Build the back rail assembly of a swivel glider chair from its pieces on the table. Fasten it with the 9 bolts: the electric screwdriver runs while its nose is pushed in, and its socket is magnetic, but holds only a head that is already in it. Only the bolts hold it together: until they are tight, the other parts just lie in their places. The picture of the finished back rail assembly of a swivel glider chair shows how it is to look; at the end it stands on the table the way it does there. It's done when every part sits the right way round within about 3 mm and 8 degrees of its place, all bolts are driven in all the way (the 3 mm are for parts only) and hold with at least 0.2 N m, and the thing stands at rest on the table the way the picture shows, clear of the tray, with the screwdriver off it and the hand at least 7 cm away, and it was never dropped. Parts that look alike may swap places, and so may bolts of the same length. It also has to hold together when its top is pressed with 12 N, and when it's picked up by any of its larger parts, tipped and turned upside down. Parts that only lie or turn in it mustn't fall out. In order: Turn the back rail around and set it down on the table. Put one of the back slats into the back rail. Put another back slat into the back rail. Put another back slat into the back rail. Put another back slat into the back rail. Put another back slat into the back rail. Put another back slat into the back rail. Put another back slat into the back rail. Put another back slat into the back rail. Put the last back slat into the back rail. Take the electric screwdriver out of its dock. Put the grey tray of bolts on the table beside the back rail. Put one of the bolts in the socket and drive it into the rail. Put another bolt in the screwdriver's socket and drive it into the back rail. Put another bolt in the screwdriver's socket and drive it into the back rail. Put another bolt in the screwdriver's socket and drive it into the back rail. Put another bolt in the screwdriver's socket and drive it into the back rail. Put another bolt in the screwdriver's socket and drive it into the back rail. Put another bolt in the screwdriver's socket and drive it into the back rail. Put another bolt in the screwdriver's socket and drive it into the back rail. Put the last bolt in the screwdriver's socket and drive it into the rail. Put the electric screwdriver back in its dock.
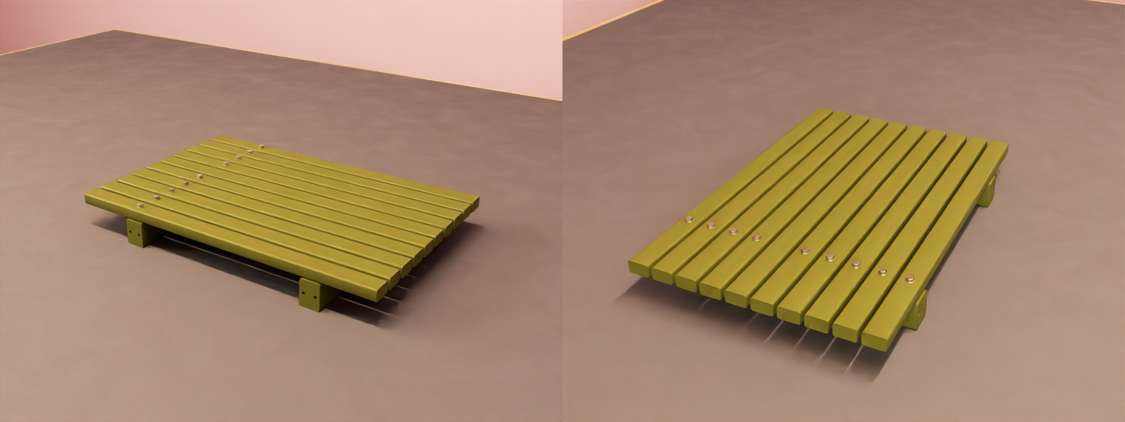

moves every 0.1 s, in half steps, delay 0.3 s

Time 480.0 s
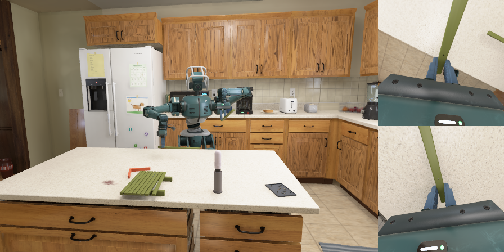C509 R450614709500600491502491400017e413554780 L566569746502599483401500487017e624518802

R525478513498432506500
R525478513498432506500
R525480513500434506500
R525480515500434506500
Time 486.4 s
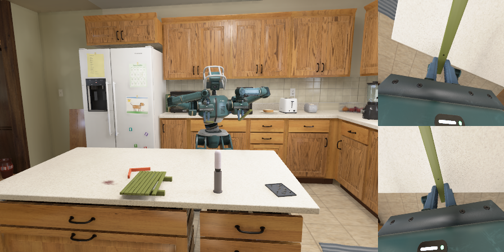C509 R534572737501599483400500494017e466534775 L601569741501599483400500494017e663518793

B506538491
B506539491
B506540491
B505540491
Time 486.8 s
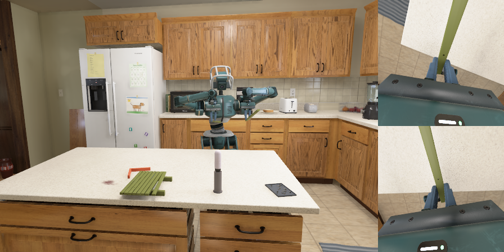C509 R547571736500599483400500496017e481534776 L615569739500599483400500496017e678518789

B505539491
B506539491
B506539491
B506540491
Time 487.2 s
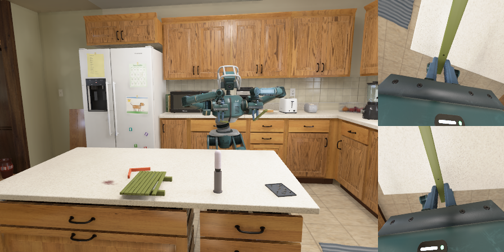C509 R561571735500599483400500499017e496534777 L629569735500599483400500499017e693518784

B506540492
B506540492
B505538491
B505538491
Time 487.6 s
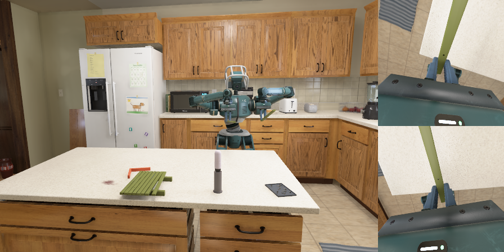C509 R575572733499599483400500502017e511534777 L643569732500599483400500502017e709518779

B505537491
B506536492
B505535492
B505535493
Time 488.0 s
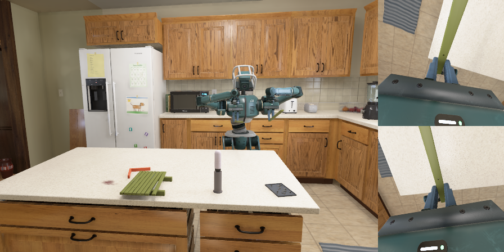C509 R589572732499599483400500504017e527534777 L657569728499599483400500504017e724518773

B505533493
B505532493
B504531493
B504529493
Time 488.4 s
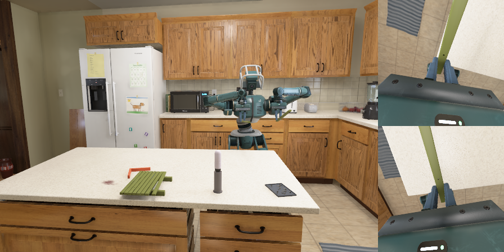C509 R603572729499599483400500507017e541534777 L670569725499599483400500507017e738518768

B504528494
B504527494
B504524494
B503522495
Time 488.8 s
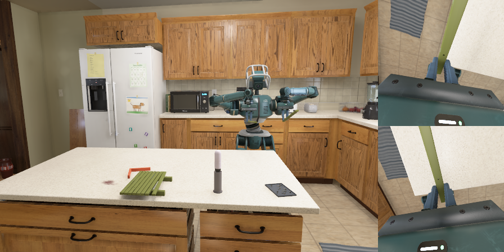C509 R614571727498599483400500509017e553534776 L681569721498599483400500509017e750518763

B503521496
B503520496
B502518496
B502515496
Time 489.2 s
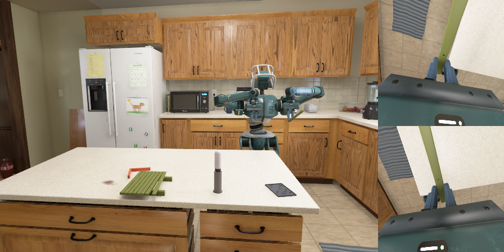C509 R622572725498599483401500511017e563534775 L690569718498599483401500511017e759518759

B502513497
B502512497
B501510498
B501507498
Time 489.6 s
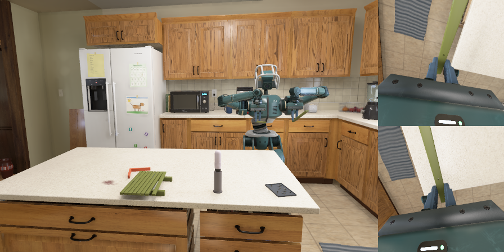C509 R629571724498599483401500512017e570534774 L696569716498599483401500512017e766518755

B501505499
B500503499
hold
B500502498
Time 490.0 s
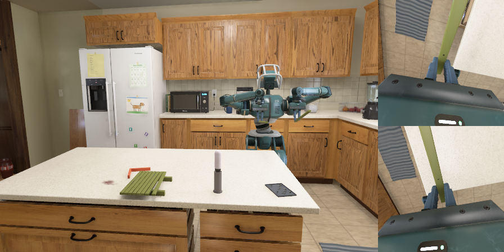C509 R632571723498599483401500513017e574534774 L700569714498599483401500513017e770518754

B501504494
B500507489
B500509484
B500512479
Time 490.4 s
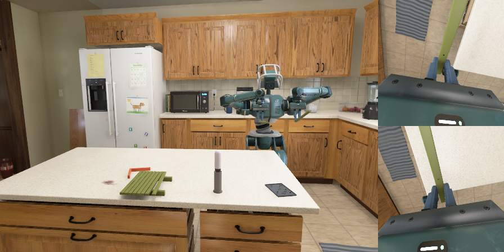C509 R633571723498599483401500513017e574534774 L700569714498599483401500513017e771518753

B500514475
B501516472
B501519468
B501522464
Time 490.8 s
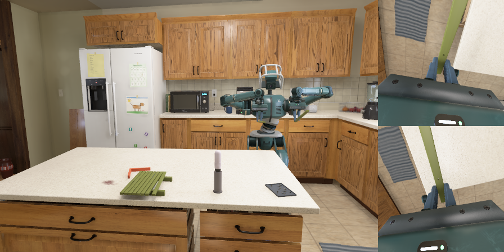C509 R631571725497599483402500518017e575534779 L698569713497599483402500518017e770518748

B501523460
B501525457
B501527453
B501528451
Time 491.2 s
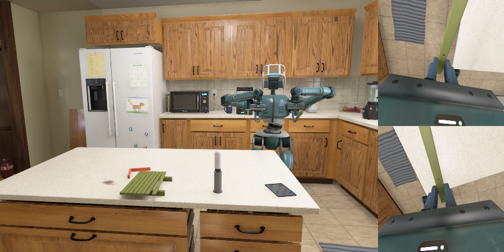C509 R629572729495599484404500527017e578534788 L694569710495599484404500527017e770518739

B501530447
B502533444
B502534441
B502534441
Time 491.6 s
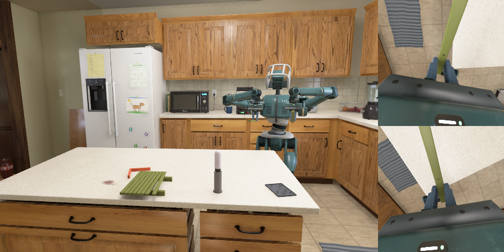C509 R626571735493599484409500541017e584534801 L688569708493599484409500541017e766518725

B502536439
B502537437
B502538434
B502538433
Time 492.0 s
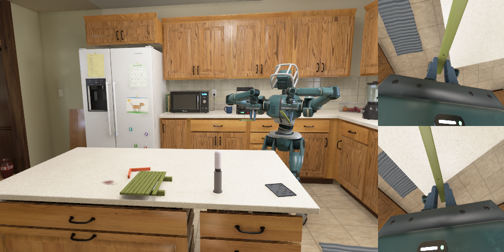C509 R623572744490599486417500556017e594534816 L679569705490599486417500556017e760518708

B502538433
B503539433
B503540432
B502539433
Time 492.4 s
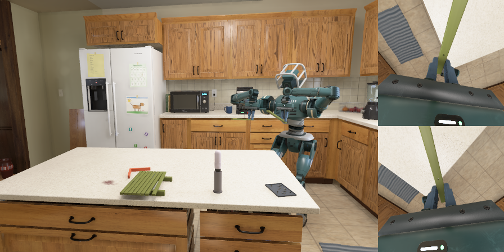C509 R622571754488599488430500572017e608534830 L669569705488599488430500572017e749518692

B502538433
B502538434
B502538435
B502538435
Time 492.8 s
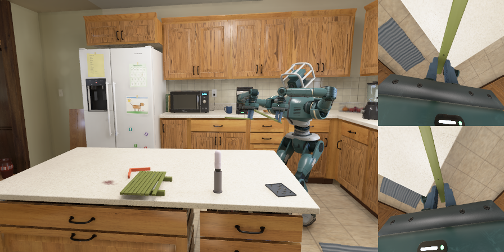C509 R623572764485599491447500585017e625534842 L659569706485599491447500585017e734518677

B503537436
B502536439
B502534442
B502532444
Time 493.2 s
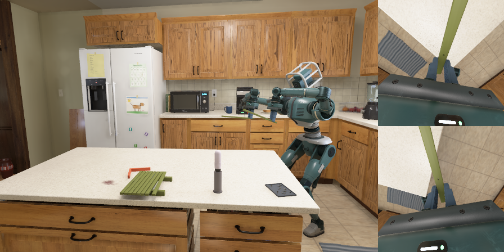C509 R627571774484599494465500594017e644534849 L650569710484599494465500594017e717518666

B502530446
B501529450
B501528452
B501526456
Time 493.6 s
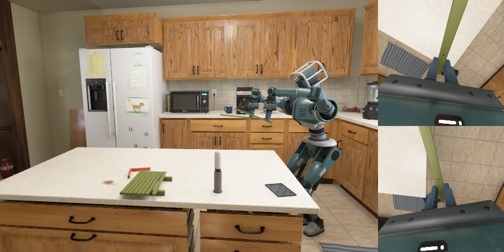C509 R631571782483599497483500599017e662534853 L642569715483599497483500599017e700518659

B501524459
B501522462
B500519466
B500516471
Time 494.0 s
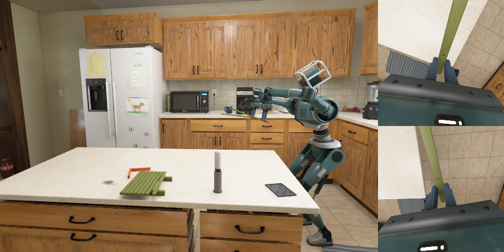C509 R635571787483599500498500600017e677534853 L637569719483599500498500600017e686518656

B500514475
B500512479
B500510484
B500508488
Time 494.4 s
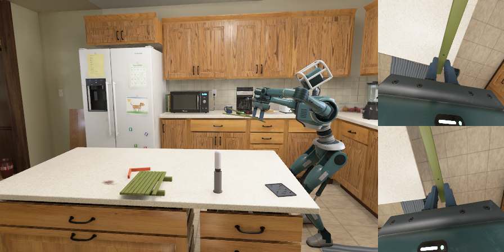C509 R639571791483599502508500600017e687534852 L633569724483599502508500600017e676518655

B500505492
hold
hold
hold
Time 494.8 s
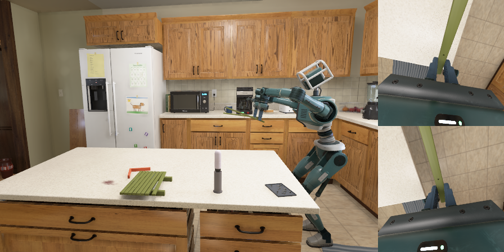C509 R641571793483599503514500599017e692534851 L632569725483599503514500599017e670518655

hold
hold
hold
hold
hold
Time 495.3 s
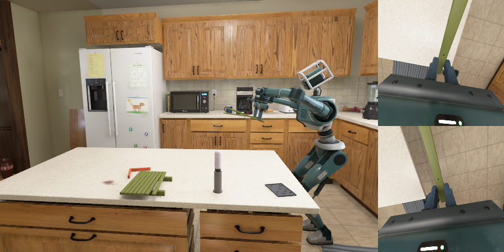C509 R642572793483599503514500599017e693534851 L632569726483599503514500599017e670518655

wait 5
B500501500
B500502500
B500504500
B500505500
B500507500
B500508500
B500509500
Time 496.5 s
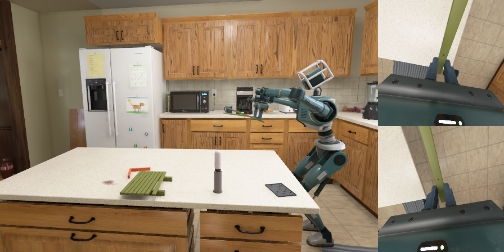C509 R641572792483599503514500599017e693534850 L631569725483599503514500599017e670518654

B500511500
B500512500
B499514500
B499515500
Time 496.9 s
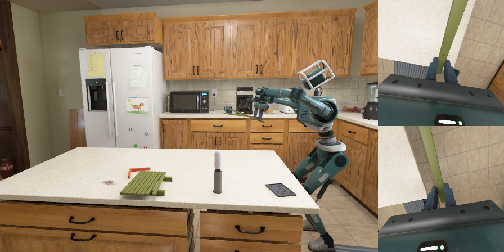C509 R641572788483599503514500599017e692534847 L631569721483599503514500599017e669518650

B500516500
B500518500
B500519500
B500520500
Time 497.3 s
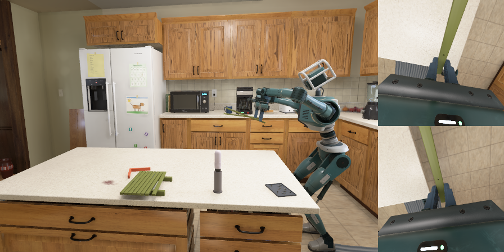C509 R640571782483599503514500599017e692534841 L630569715483599503514500599017e669518644

B500521500
B499523500
B499524500
B499525500
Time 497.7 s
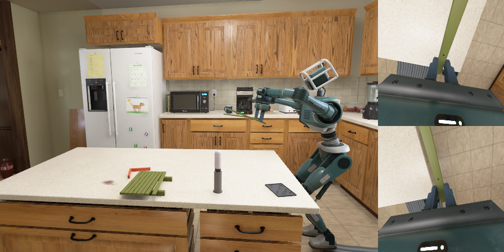C509 R639571773483599503514500599017e691534832 L629569706483599503514500599017e667518636

B500526500
B500527500
B500528500
B499530500
